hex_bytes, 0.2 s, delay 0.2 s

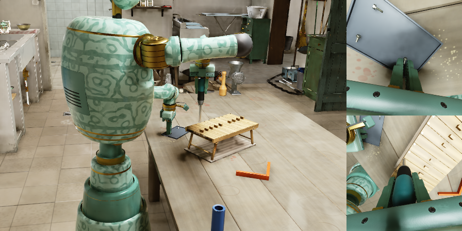R 140 475 1665, 1 100 0, 100 -1 -4, 31. L -4 732 1794, 0 100 0, -21 0 -98, 7. Base. Camera 1507, 1 34 94, 100 -2 0

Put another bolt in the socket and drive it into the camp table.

800800800800800800FFF800800800800800800EC5800800800
